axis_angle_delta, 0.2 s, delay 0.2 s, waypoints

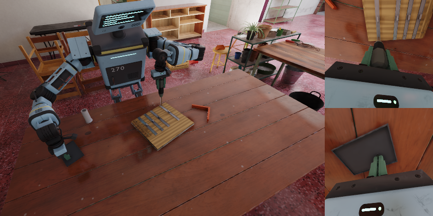R 536 -467 15, 1 0 -100, 97 24 0, 2. L 377 170 198, 3 -1 -100, 0 -100 1, 34. Base. Camera 1179 -157 766, -70 29 -66, 40 91 -3

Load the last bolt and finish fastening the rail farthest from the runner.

right position: 0.0 0.0 0.0; rotation: 0.27 -0.95 0.18 0.1; gripper: 0.1
left position: 0.0 0.0 0.1; rotation: -0.04 1.00 -0.02 0.1; gripper: 0.0
base: -0.1 -0.1 0.0
